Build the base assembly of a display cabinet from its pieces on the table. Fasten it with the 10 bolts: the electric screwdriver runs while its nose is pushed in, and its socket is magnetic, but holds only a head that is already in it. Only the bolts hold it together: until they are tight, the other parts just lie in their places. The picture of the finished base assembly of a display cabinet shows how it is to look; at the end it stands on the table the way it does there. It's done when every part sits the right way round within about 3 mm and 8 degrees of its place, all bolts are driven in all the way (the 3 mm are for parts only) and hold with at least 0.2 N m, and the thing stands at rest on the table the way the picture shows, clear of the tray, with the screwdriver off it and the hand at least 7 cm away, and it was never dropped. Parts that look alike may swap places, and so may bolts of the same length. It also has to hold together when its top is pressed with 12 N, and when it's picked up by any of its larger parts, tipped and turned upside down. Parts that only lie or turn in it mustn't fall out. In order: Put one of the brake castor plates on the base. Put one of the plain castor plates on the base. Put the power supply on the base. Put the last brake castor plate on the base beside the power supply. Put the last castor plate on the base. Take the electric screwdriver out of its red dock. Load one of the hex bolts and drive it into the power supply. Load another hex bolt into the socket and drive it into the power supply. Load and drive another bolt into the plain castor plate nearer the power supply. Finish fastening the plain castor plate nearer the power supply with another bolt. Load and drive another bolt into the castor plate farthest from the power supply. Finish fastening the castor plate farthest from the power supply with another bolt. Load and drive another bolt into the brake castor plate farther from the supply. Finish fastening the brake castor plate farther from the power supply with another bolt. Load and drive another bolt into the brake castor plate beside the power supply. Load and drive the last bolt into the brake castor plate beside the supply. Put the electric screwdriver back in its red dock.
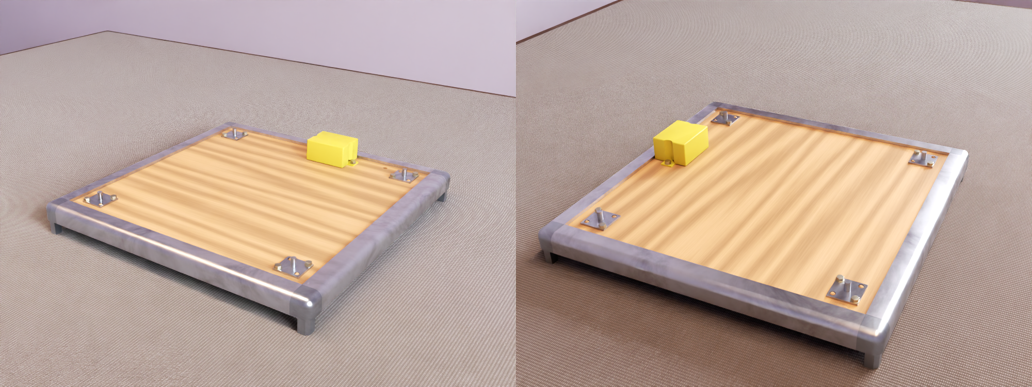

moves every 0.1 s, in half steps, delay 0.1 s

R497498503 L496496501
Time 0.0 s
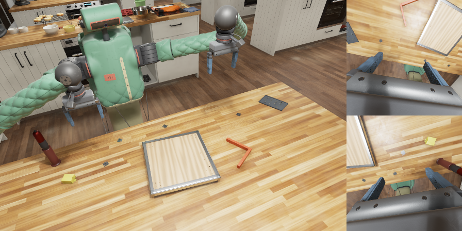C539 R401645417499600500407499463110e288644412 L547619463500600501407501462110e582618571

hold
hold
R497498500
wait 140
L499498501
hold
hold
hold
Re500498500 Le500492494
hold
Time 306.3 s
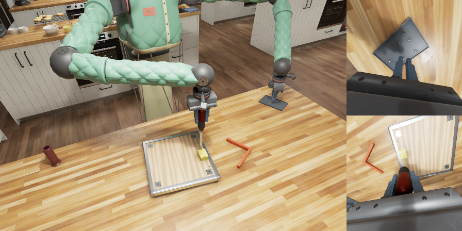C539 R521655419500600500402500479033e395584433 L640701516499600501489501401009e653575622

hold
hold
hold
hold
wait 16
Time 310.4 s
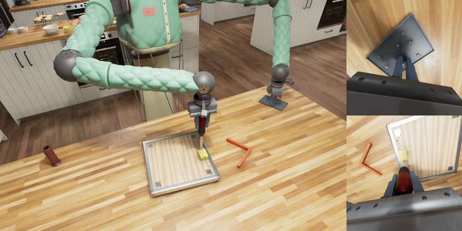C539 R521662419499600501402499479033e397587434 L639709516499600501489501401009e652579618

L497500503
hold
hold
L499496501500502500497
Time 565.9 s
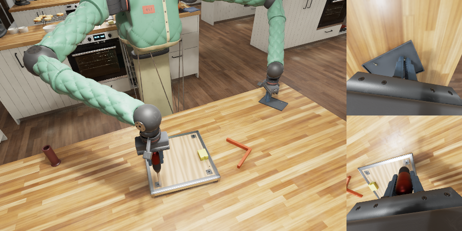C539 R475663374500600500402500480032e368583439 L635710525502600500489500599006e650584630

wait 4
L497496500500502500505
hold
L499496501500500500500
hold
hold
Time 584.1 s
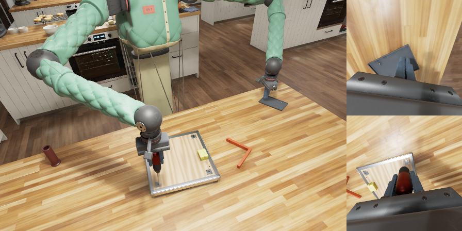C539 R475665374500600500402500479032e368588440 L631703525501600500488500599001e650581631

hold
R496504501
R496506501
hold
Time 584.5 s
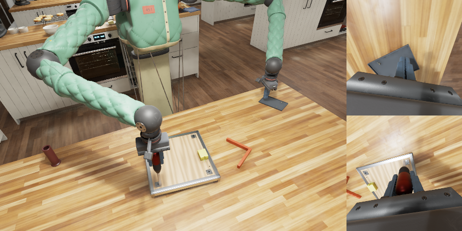C539 R475665374500600500402500479032e367588440 L631703525501600500488500599001e650581631

hold
hold
R497506503
hold
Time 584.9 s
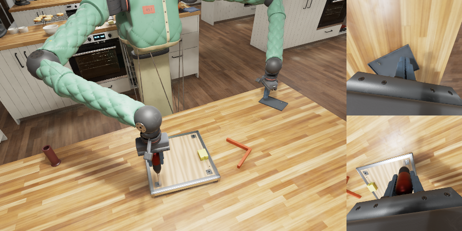C539 R475665374500600500402500479032e367588440 L631703525501600500488500599001e650581631

hold
hold
R496506501
hold
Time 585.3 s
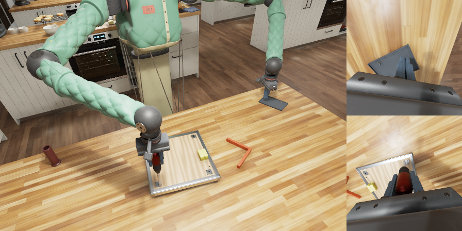C539 R475666374500600500402500479032e367588440 L631703525501600500488500599001e650581631

hold
hold
R497506503
hold
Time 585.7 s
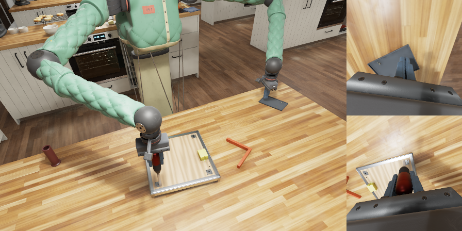C539 R475666374500600500402500479032e368588440 L631703525501600500488500599001e650581631

hold
hold
R496506501
hold
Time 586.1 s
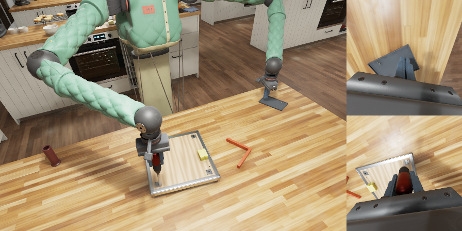C539 R475666374500600500402500479032e368588440 L631703525501600500488500599001e650581631

R497506503
R497506503
hold
hold
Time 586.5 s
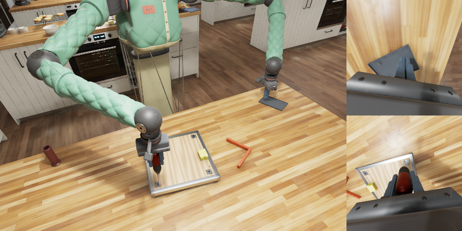C539 R475666374500600500402500479032e368589440 L631703525501600500488500599001e650581631

hold
R496506501
hold
hold
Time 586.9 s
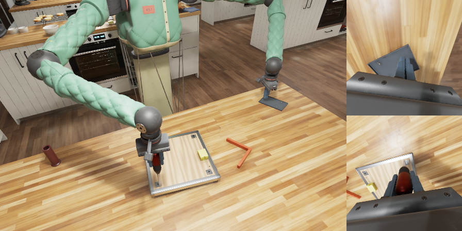C539 R475666374500600500402500479032e368589440 L631703525501600500488500599001e650581631

R497508503
hold
R497506503
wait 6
Re517536506
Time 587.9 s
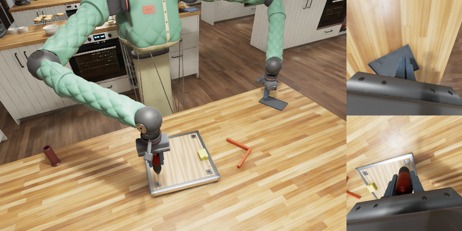C539 R475666374500600500402500479032e368589440 L631703525501600500488500599001e650581631

hold
hold
hold
hold
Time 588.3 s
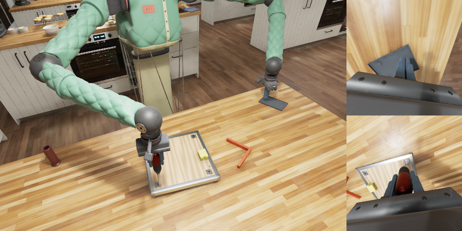C539 R475666374500600500402500479032e368592441 L631703525501600500488500599001e650581631

hold
hold
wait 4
R497502503
R497496503
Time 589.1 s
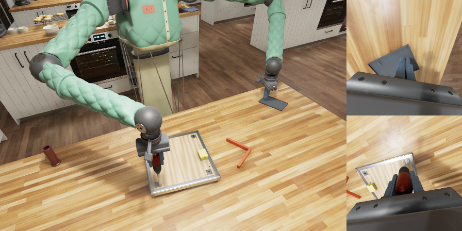C539 R475666374500600500402500479032e368592441 L631703525501600500488500599001e650581631

R497490503
R497486503
R497486503
hold
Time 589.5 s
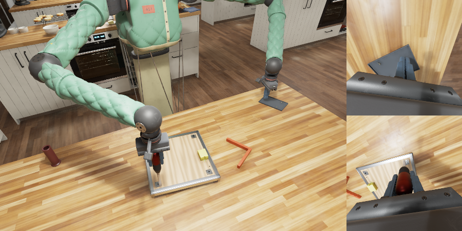C539 R475665374500600500402500479032e367591441 L631703524501600500488500599001e650581631

hold
hold
R499496501
hold
hold
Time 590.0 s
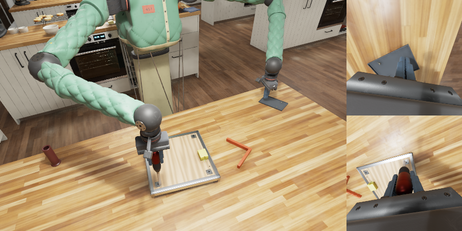C539 R475664374500600500402500479032e367591441 L631703525501600500488500599001e650581631

hold
hold
hold
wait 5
R499482501 L499490501
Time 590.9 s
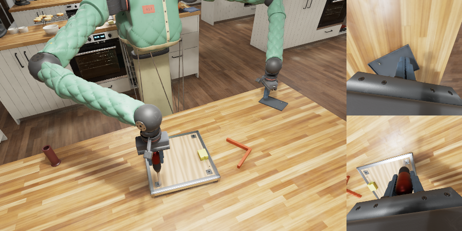C539 R475664374500600500402500479032e367591441 L631703525501600500488500599001e650581631

R496460501 L497476500
R503442511 L486466491500498500500
R516438529500502500500 L467464479500494503500
R533448546500506500500 L451472469503486506500
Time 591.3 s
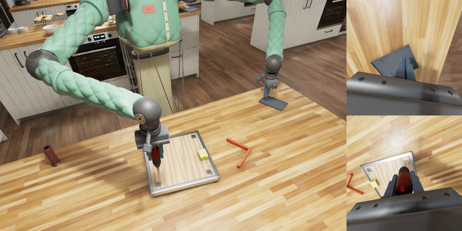C539 R477655377500600500402500480032e366587440 L628697523501600500486500599001e650580631

R543462559500508500500 L446480466507474507500
R548470565500512500500 L441486465511462512500
R548476565501516499500 L439486465515450516500
R548480565501518499500 L440486466521442519500
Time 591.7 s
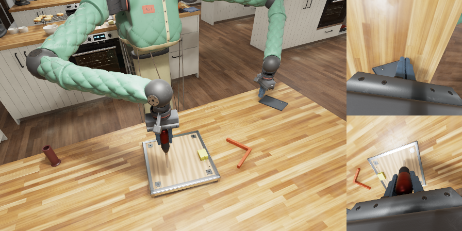C539 R487649390500600500401500488032e369587439 L617694515491599507461490592001e651585623

R547482566500520500500 L440488466525438518500
R547480566500522500500 L438492468528436518500e494536431
R548480568500524500500 L437490466531436518500
R547482566500524500500 L439490465535438516500
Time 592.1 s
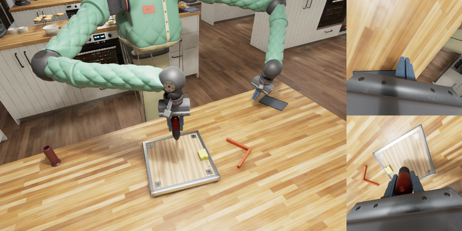C539 R497646403499600500400499504032e375588438 L604693508473595518427468561001e650591611

R547482566500522500500 L439488465536440515500
R545484567501522499500 L438490468541442514500
R544484569501522499500 L438490470542446512500e484534435
R545484570500522500500 L437490469544448511500
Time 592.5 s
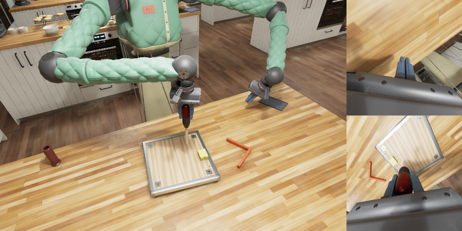C539 R507643417500600500402500521032e382590437 L592691500454584529415449514001e647597600

R548484570500522500500 L437488469546450511500
R547486569500524500500 L438488468548452510500
R548486568500524500500 L437486466551454510500
R548484568500522500500 L439486465552458508500e473532429
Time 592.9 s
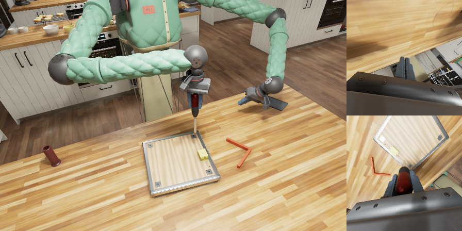C539 R518641431499600500407499537032e391592436 L579689493437568536423447466001e644604588

R545484567500522500500 L439488465555462508500
R545484570501522499500 L440486463556466507500
R548486570501522499500 L439486465556470507500
R549484569500522500500 L441486465556474507500
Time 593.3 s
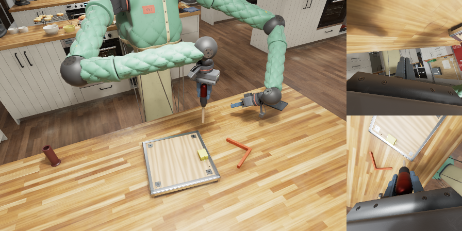C539 R528638446500600501414499552032e403594436 L567687485423548543439465429001e638610576

R549482566500522500500 L441490465555476505500e462532428
R548484565500520500500 L443490463549482503500
R547486566500516500500 L443488463541488502500
R542490565499512499500 L447490468530492502500
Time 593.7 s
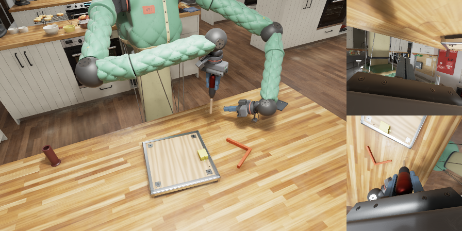C539 R539636459499600501423499563032e416596436 L555685477416529546450493414001e632615564

R544496566499508499500 L452492473518494502500
R538508557 L465492481510496502500
R523522536500502500500
R508522514
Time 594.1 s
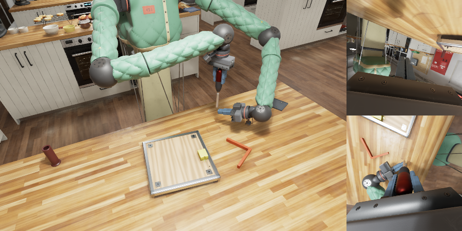C539 R547639470499600500425499566032e426599439 L548684473415524546453500412001e628618559

R498508504 L497498500
R496498501
hold
hold
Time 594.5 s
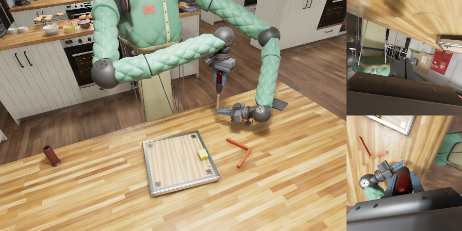C539 R547640471499600500425500567032e426600439 L548684473414524546453500412001e628618559

hold
hold
hold
hold
hold
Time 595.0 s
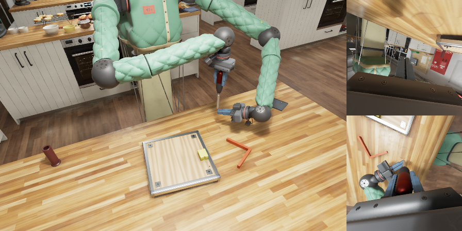C539 R547640471499600500425500567032e427600439 L548684473414524546453500412001e628618559

hold
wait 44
R498498504
R504502510
R507506516
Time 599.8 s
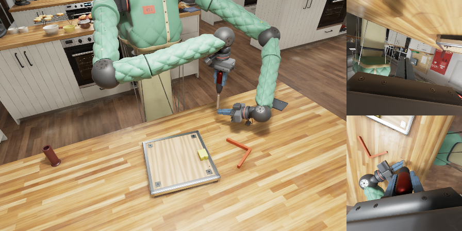C539 R548641471499600500425500567032e427600439 L548684473414524546453500412001e628618559

R505508511
R501506507 L497496503
R497502503501500499500
hold
